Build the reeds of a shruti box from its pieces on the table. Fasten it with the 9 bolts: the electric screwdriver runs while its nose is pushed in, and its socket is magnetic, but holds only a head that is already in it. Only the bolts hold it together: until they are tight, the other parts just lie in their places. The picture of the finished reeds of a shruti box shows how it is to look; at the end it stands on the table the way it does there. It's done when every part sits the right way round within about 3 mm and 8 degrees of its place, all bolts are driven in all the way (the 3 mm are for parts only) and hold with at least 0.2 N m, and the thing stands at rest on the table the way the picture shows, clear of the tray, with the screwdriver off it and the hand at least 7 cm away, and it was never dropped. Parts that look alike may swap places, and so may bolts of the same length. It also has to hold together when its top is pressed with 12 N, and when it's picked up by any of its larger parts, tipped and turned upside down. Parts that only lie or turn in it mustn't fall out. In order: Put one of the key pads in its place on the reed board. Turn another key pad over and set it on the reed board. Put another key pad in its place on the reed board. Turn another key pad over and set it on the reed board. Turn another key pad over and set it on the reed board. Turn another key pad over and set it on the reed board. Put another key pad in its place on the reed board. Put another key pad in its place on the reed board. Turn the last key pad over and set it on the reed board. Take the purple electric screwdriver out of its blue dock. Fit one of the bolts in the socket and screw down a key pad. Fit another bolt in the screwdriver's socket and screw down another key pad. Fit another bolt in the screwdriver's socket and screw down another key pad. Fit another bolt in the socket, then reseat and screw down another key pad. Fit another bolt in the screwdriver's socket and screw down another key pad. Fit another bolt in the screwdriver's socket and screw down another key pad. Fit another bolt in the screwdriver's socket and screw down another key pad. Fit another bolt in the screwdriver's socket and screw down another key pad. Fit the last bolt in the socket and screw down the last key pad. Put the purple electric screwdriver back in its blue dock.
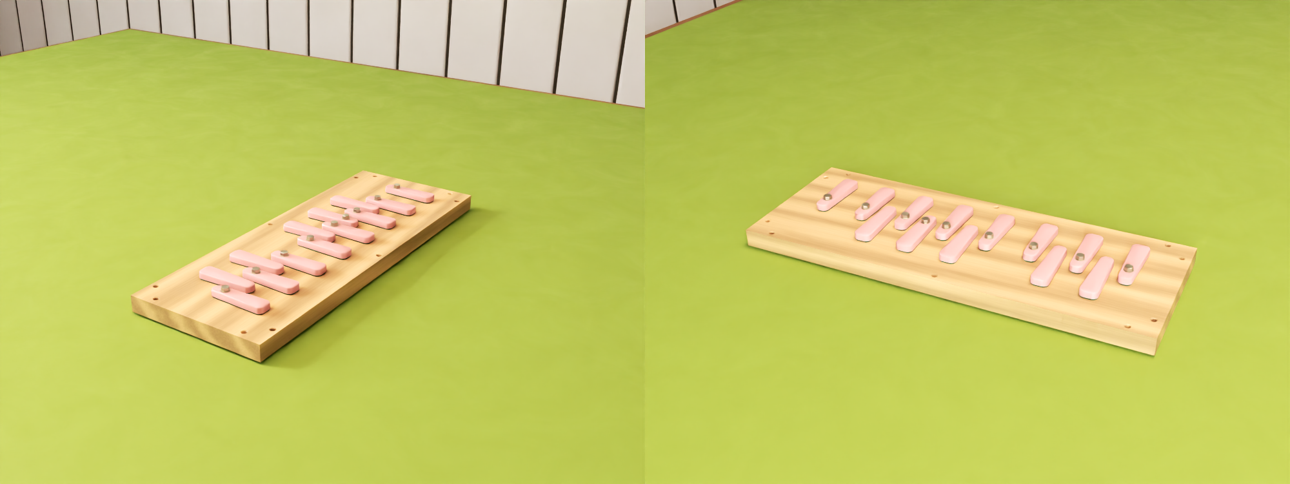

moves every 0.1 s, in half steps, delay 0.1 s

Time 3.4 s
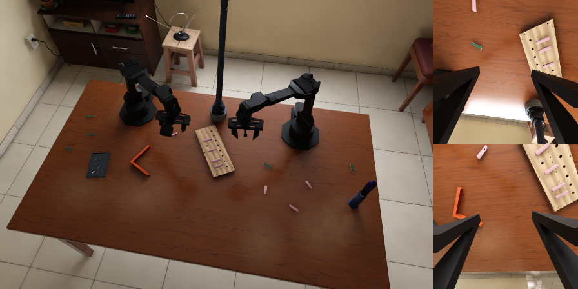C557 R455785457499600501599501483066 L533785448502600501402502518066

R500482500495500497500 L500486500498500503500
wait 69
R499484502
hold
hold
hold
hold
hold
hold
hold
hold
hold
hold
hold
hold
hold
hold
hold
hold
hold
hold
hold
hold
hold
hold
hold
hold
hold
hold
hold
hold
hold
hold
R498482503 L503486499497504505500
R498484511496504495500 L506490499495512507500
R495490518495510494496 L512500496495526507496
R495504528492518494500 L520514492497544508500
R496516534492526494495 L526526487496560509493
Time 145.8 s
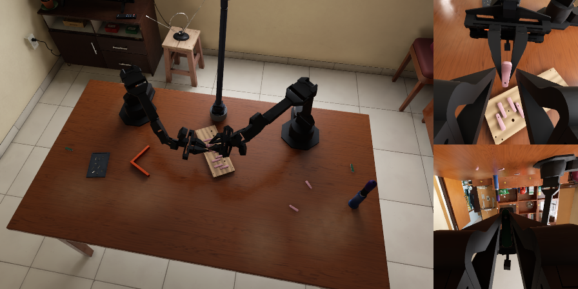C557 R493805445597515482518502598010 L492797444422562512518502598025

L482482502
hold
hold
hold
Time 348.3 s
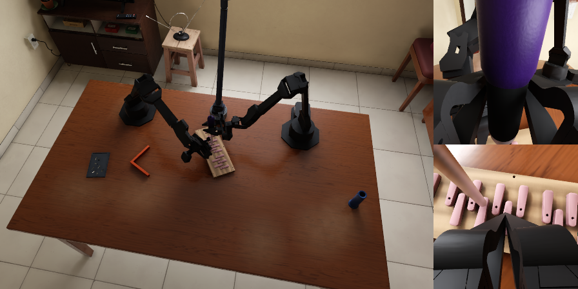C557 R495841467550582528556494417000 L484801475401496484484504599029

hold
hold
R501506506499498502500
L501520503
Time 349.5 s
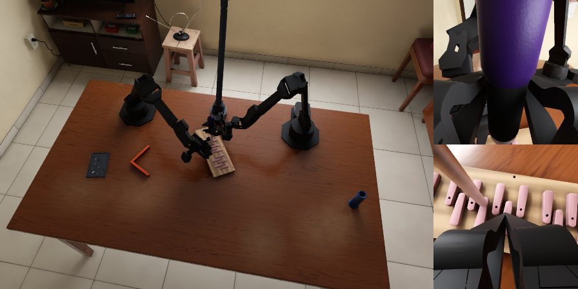C557 R495841467550582528556494417000 L484802476401496484484505599029

hold
hold
hold
hold
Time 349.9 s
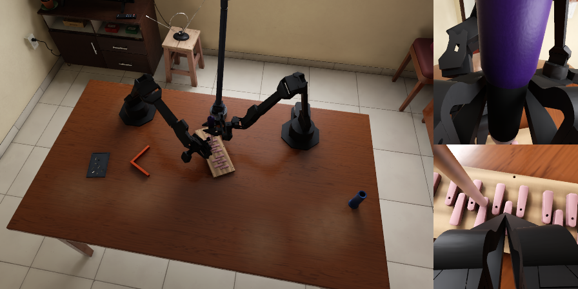C557 R495841467550582528556494417000 L484802476401496484484505599029

hold
hold
L502522504
hold
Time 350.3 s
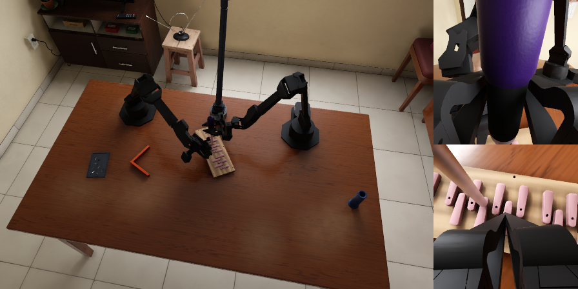C557 R495841467550582528556494417000 L484802476401496484484505599029

hold
hold
L502522504
hold
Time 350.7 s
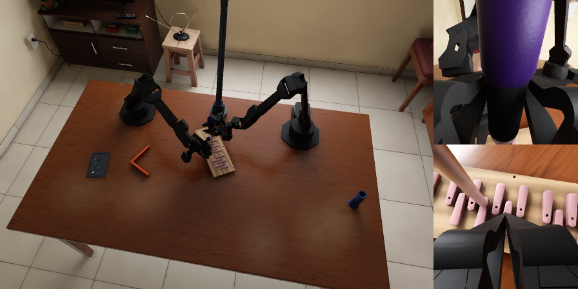C557 R495841467550582528556494417000 L484802476401496484484505599029

hold
hold
L503522502
hold
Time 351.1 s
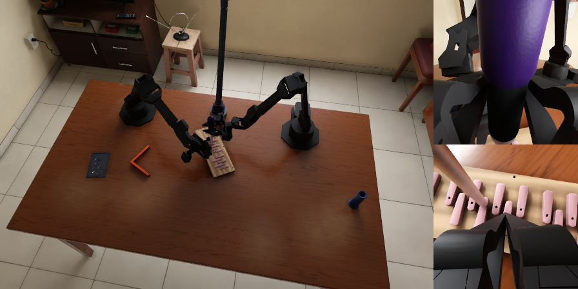C557 R495841467550582528556494417000 L484802476401496484484505599029

hold
hold
hold
hold
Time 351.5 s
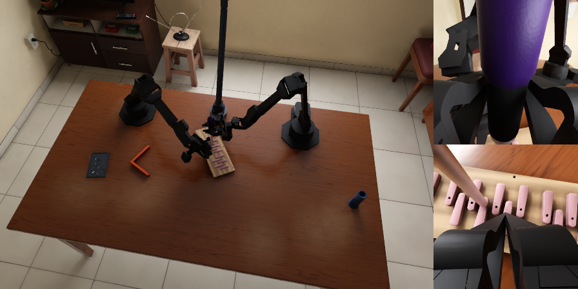C557 R495841467550582528556494417000 L484802476401496484484505599029

L503522502
hold
hold
hold
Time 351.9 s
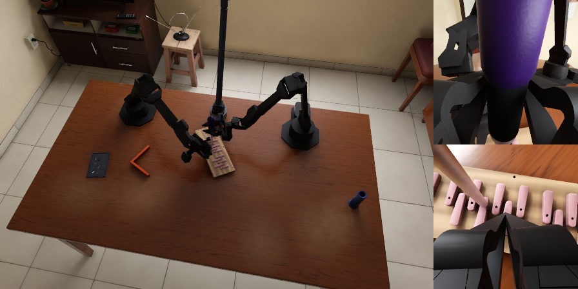C557 R495841467550582528556494417000 L484803476401496484484505599029

L503522502
hold
L502522504
L502522504500502493500
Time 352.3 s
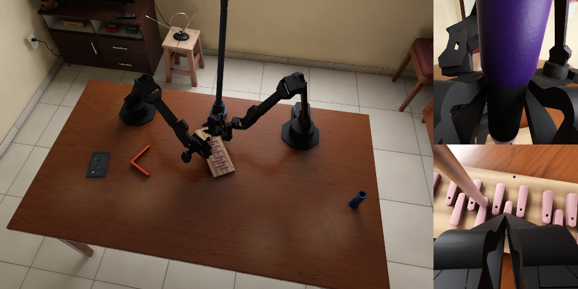C557 R495841467550582528556494417000 L484803476401495484484505599029

hold
hold
hold
hold
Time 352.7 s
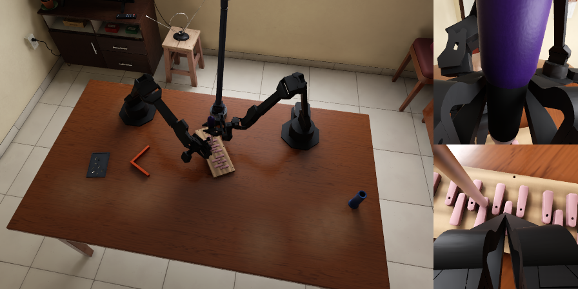C557 R495841467550582528556494417000 L484803476401495484484505599029

hold
L502510501501500496500
L499470502499500504500
L497436501499500512500
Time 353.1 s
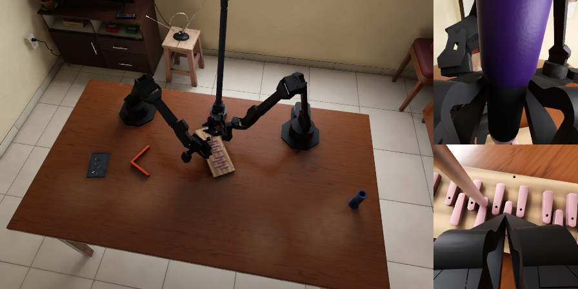C557 R495841467550582528556494417000 L484802476401495484484505599029

L498422499
L498412499498500513500
L499392497
L499384497499500516500
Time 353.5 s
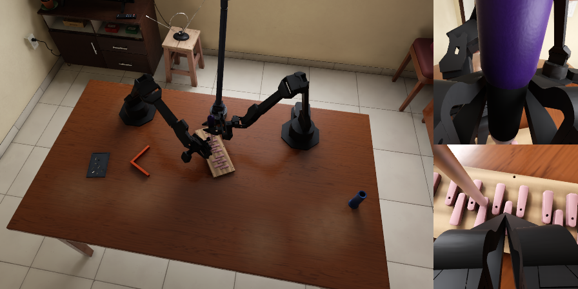C557 R495841467550582528556494417000 L484798476401496484484505599029

L501392496
L501404496
L501416496
L501426496
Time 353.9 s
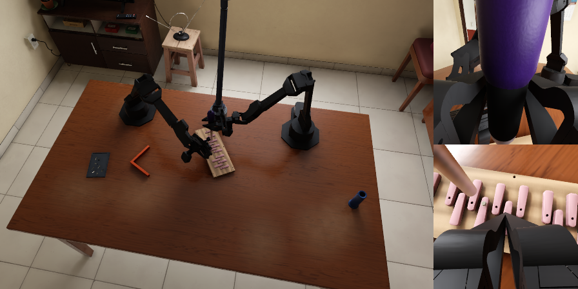C557 R495841467550582528556494417000 L484791476401496485484505599029

hold
hold
hold
hold
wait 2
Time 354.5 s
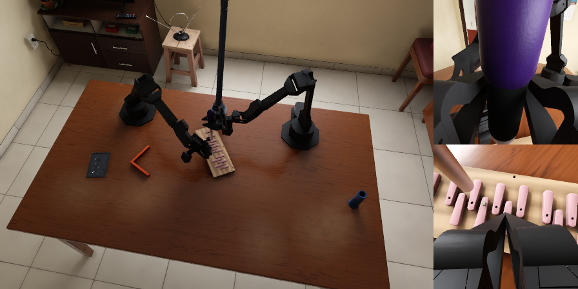C557 R495841467550582528556494417000 L484790476401496485484505599029

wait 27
L501442496
hold
hold
hold
hold
hold
hold
hold
hold
hold
hold
hold
hold
hold
hold
hold
hold
hold
hold
hold
hold
hold
hold
hold
hold
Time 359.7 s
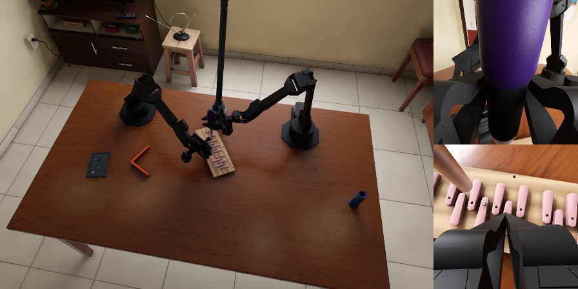C557 R495841467550582528556494417000 L484790476401496485484505599029

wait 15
R501486498497498501500
R499454487493502495500
R489430473490500493500
R475410456486500493500
R449410433480498494500
